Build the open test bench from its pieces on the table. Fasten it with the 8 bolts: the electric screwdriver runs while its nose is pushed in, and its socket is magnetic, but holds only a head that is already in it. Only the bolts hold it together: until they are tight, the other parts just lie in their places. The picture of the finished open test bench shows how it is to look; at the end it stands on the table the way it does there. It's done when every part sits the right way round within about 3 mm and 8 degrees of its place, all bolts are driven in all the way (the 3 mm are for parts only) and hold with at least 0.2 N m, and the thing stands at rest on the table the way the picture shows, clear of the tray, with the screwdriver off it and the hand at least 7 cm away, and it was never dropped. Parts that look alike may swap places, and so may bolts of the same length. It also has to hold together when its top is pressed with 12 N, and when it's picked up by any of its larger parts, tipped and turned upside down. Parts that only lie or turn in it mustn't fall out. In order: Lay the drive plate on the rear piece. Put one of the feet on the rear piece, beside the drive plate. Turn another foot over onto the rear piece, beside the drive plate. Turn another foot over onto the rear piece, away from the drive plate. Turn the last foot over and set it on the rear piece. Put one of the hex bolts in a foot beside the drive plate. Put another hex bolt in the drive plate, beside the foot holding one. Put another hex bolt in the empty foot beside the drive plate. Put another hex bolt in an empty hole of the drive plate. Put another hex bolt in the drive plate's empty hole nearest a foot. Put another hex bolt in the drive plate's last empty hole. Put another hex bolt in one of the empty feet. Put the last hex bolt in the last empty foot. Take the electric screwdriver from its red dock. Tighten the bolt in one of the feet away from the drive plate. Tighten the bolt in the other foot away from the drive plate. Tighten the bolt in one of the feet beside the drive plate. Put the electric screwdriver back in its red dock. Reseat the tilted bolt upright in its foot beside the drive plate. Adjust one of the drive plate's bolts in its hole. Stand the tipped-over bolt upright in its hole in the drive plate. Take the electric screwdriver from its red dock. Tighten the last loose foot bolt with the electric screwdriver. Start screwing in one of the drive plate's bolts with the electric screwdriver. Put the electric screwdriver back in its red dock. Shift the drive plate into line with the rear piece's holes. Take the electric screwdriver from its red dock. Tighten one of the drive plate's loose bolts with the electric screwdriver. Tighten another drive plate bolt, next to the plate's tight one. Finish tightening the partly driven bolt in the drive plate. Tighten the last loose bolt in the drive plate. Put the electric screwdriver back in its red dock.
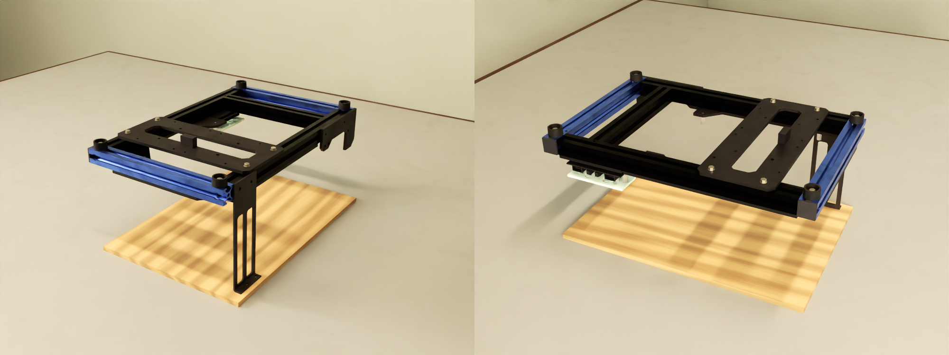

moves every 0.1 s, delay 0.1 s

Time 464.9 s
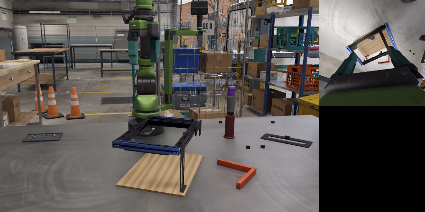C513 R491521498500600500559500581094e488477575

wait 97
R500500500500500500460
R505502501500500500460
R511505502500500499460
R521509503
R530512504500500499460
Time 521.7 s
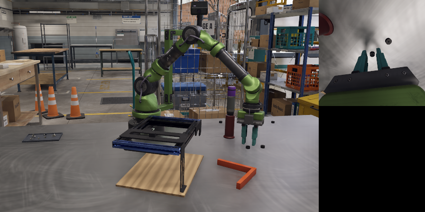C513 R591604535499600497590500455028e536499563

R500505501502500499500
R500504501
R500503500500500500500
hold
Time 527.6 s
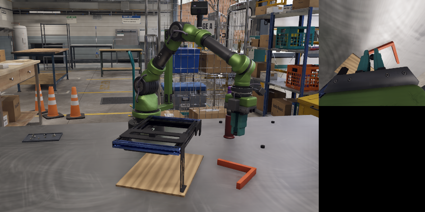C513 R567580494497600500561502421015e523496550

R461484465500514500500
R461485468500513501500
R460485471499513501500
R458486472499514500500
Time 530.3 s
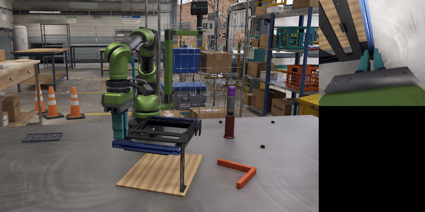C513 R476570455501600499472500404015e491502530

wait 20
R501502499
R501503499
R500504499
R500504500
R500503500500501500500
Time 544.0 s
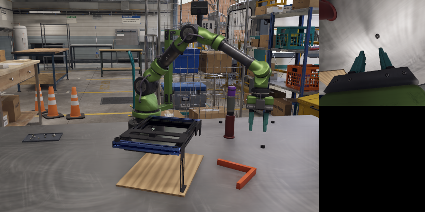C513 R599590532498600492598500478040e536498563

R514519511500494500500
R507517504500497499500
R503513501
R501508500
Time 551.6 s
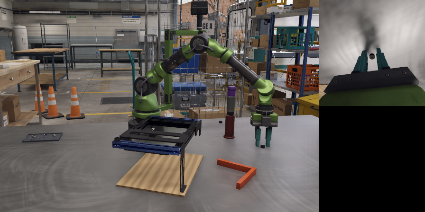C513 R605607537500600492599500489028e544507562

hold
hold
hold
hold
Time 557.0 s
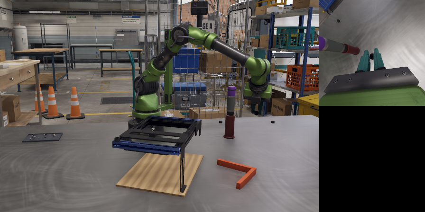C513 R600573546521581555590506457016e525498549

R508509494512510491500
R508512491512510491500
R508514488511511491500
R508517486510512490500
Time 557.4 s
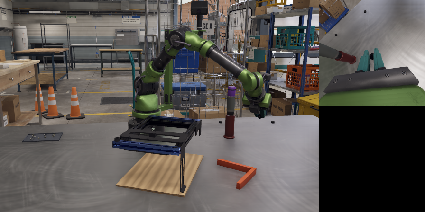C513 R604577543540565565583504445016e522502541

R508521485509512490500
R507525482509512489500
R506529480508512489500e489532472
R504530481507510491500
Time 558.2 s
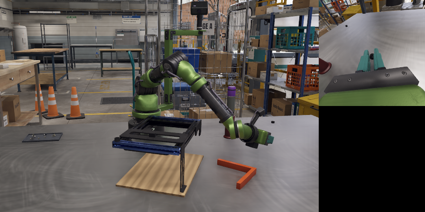C513 R609598530573535559563501422016e517525522

R500507500
R500504501
hold
hold
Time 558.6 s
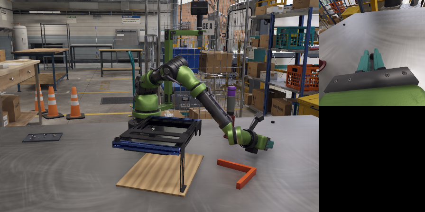C513 R609602530573534559562500422016e517528521

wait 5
R500501500
R500502500
R500502500
R500502499
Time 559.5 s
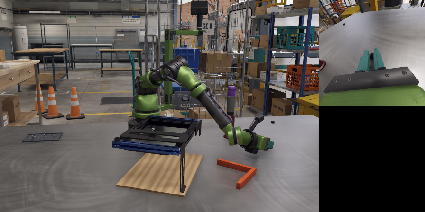C513 R609602530573534559562500422016e517528521

R500502499
R500502499
hold
hold
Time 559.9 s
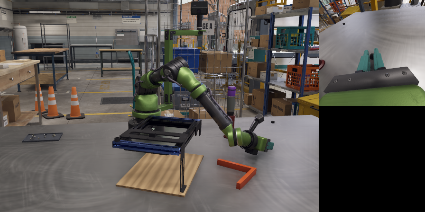C513 R609603529573534559562500422016e518529521

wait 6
R501500500500500500515
hold
R500500500
hold
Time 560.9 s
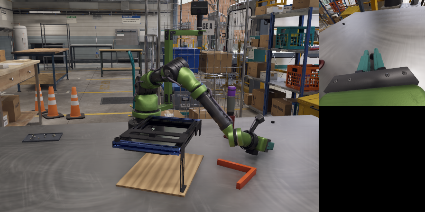C513 R609603529573534559562500422016e518529521

hold
hold
R500500500499500502500
R500500500496500505500
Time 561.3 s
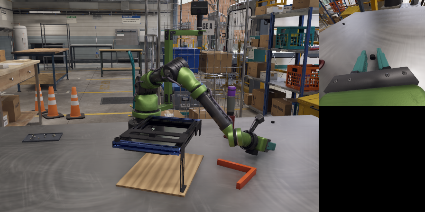C513 R609603529573535559562500422031e518529521

R501499501494500508500
R502499501492500510500
R501499501490500512500
R501500501489500514500
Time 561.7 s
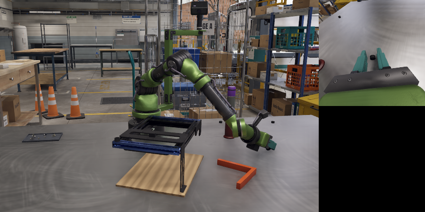C513 R610603530568550554562500422031e521522525

R502501501489500514500
R502501501489500514500
R501501501489500514500
R500501501489500514500
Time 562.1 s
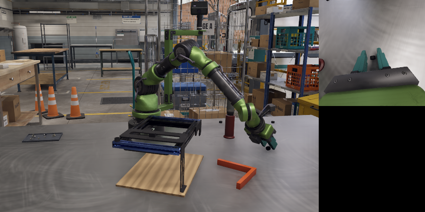C513 R610603530555571544562500422031e528513536

R500502501489500514500
R500502501488500514500
R501501501489500514500
R501501501489500514500
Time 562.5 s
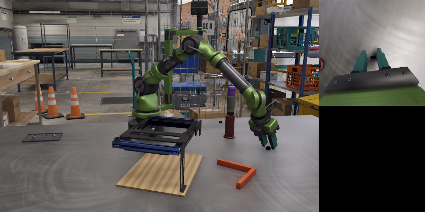C513 R610604531538588530562500422031e536508547

R501501501489500514500
R501501501489500514500
R500502500489500514500
R500502500489499514500
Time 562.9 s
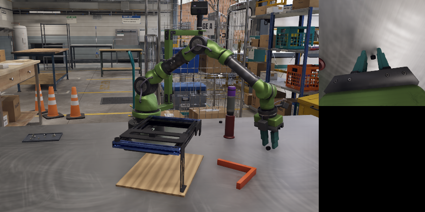C513 R611604531518597514562500422031e544509559

R500502500489499514500
R500502499489500514500
R500501499489500513500
R500501500491500511500
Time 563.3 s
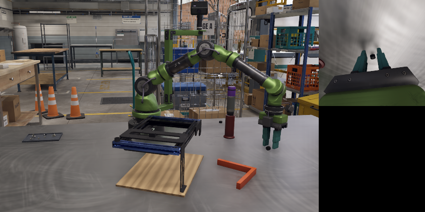C513 R611605530497600497563500422031e551514568

R500501500493500509500
R500501500495500507500
R499501500497500504500
hold
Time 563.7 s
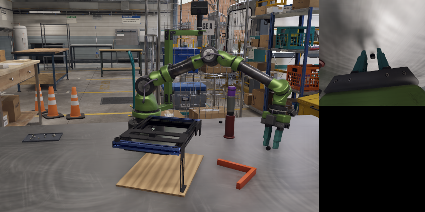C513 R611605530484598487563500422031e556520572

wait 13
R500500500500500500496
R500501500
R500502499
R500503499500500500506
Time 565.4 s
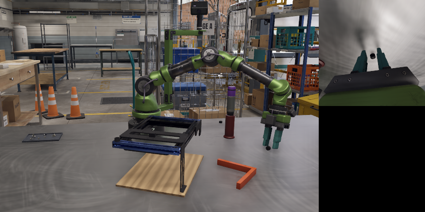C513 R610605530484598487563500422031e556521573

R500503499
R500502500
R500501500
R500501500
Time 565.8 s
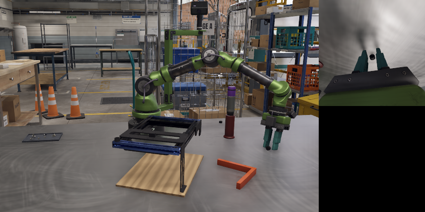C513 R610607530484598487563500422027e557521573

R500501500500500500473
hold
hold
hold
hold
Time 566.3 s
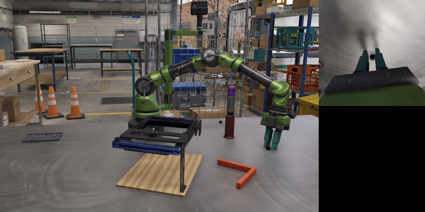C513 R610607530484598487563500422016e557522573

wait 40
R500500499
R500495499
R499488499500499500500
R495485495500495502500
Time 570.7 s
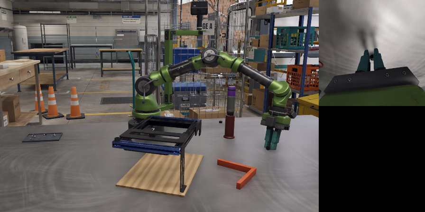C513 R610606530484598487563500422015e556521572

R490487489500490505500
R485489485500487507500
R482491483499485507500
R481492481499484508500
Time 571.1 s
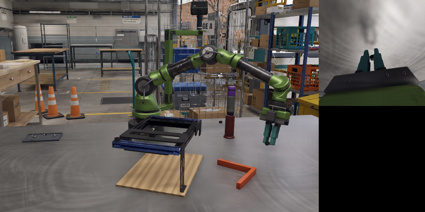C513 R606600525480597484572504431016e555518571

R482492480500484509500
R482494480501484509500
R481495480501484509500
R481495481501484510500
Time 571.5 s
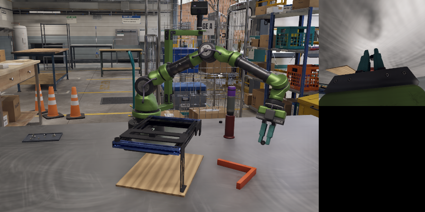C513 R598597517473594478586514451015e553516569

R482493482501485510500
R482492482502485510500
R481493481503485510500
R480493481503486511500
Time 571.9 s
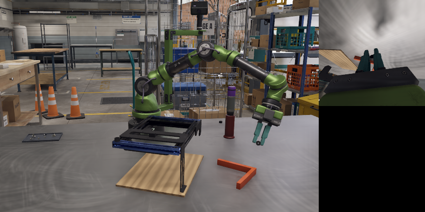C513 R590594508465589472592528473015e551515567

R480493481503486511500
R480493480503486511500
R481493480504486511500
R481492481504487512500
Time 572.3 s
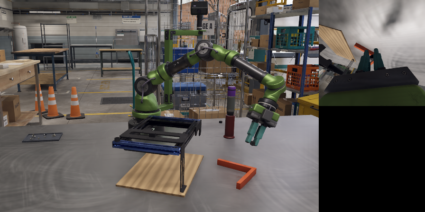C513 R581591500457584468590544496015e550514564

R481492482504487512500
R480493483505487512500
R479492482506488512500
R480491482506488513500
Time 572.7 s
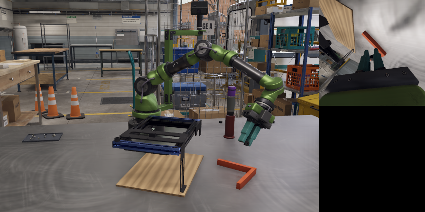C513 R572587491449578464579559517015e549514561

R482490483506488513500
R481491483507489513500
R480492482507490513500
R480492482507490513500
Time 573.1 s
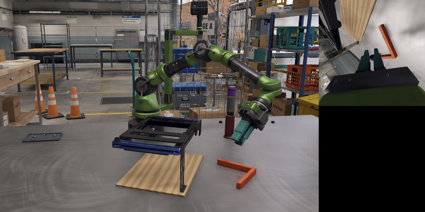C513 R564583483441571461561571536015e548515558

R480491483508490513500
R480491484508490513500
R480491483508491513500
R480491483509491513500
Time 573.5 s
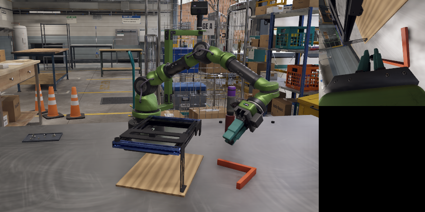C513 R555579476433563459539575553015e547516555

R480491483510492513500
R480492483510492513500
R481492483510492513500
R480492484510493514500
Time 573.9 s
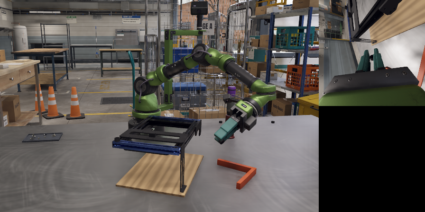C513 R546576468427555459516572567015e545518551

R479491485510494514500
R480490484510494513500
R480491483511494513500
R480491483512495513500
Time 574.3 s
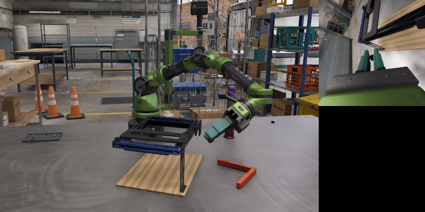C513 R537572461420545459495562579015e544521547

R480490484512496513500
R481492485512496513500
R482492484512496513500
R481492484512497513500
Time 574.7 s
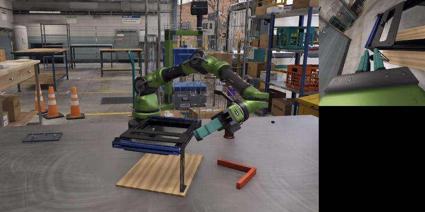C513 R528568453415535461478543587015e542525542

R481491485512497513500
R480492485513498513500
R480492485513498512500
R482495488512499511500
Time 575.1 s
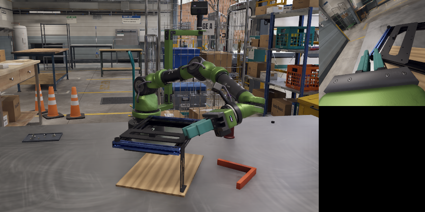C513 R520564446410525464468520593015e540531536

R487499491509499509500
R492504494506499506500
R495507497504500503500
R498507498
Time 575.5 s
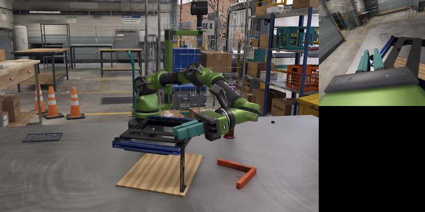C513 R513564442408518465465502594015e538535532

R500506499
hold
R500501500
hold
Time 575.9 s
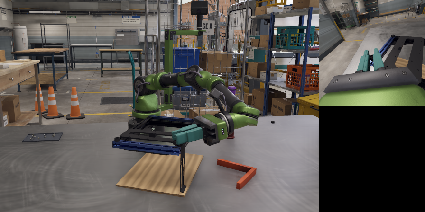C513 R513566441408517466465500594015e537537531

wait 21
R500501500
hold
R501502500
R501503499
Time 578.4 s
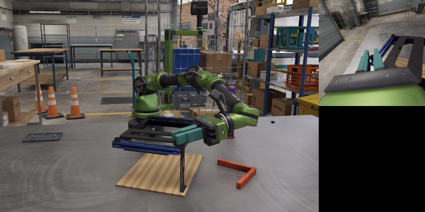C513 R513566441408518466465500594015e537538531

R500503499
R500503500
R500503500
hold
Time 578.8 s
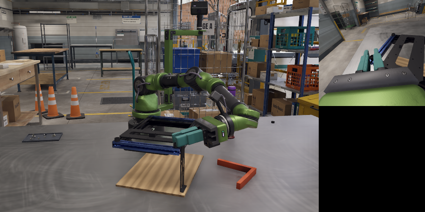C513 R513568441408518466465500594015e537539531

hold
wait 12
R500500501
hold
hold
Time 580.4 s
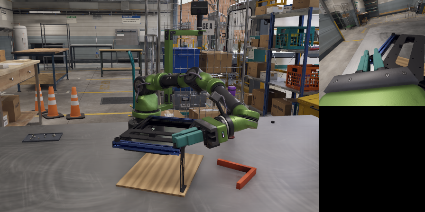C513 R513568441408518466465500594015e537539531

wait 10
R500501500
R500502500
R500502500
R500501500
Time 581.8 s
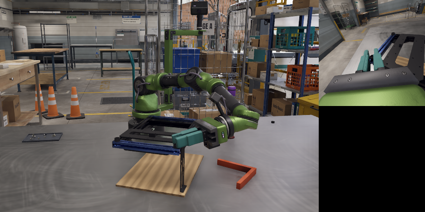C513 R513568441408518466465500594015e537539531

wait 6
R500501500500500500514
R500501500500500500513
hold
hold
hold
hold
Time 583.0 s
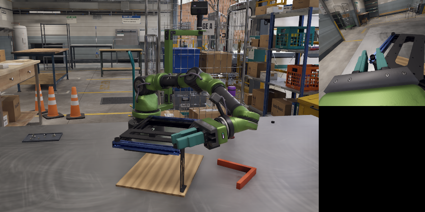C513 R513569442408517466465500594029e537539531

hold
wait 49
R500498500
R500492500
R502485502500499500500
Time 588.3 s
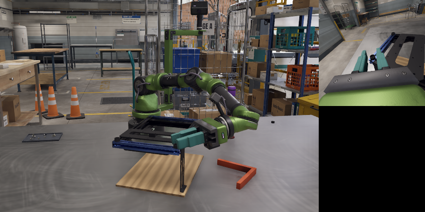C513 R513568441408517466465500594028e537539531

R508478508500497501500
R515473515500494502512
R523471522501491502500e512459532
R530473528501489503500
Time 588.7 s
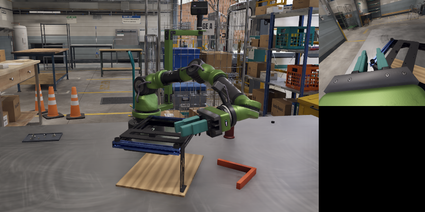C513 R517559445409516461461500592028e540529537

R534477531500487503500
R536479532500487503500
R535481533501487503500
R534483534501486502500
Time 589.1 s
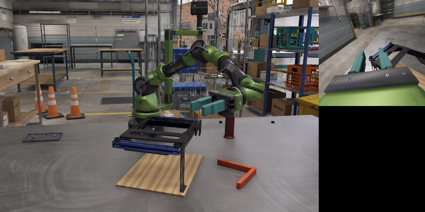C513 R531548458418513444444497582040e545513555

R535484535501485502500
R536486535501485502500
R537489535501485502500e491480530
R538491536501485502500
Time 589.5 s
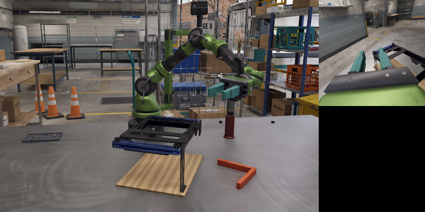C513 R547541474433511427426494567040e543502572

R538493537501485501500
R538495538501484501500
R539498539501484501500
R539500539501484501500
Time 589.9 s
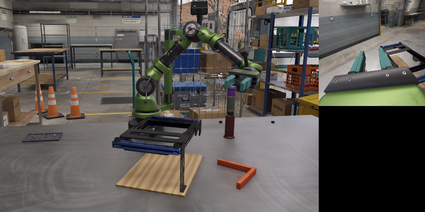C513 R564538491452511413412491547040e538495584

R538502540502484501500
R537505541502483501500
R535506542502483501500
R534507542502484501500
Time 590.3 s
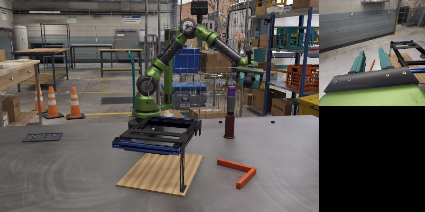C513 R581539509476513404403489523040e534491593

R535508540502484500500
R536510539503483500500
R534513542503483500500e498499506
R532515544503483500500e500500502
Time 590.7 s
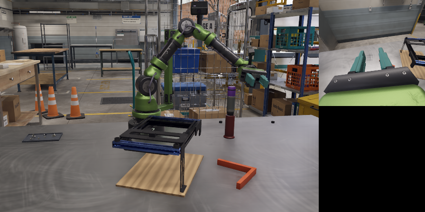C513 R596543528501516401401488497040e532491599

R532516542503483501500
R532517540503483500500
R531518541503483500500e506504502
R530518543503483500500
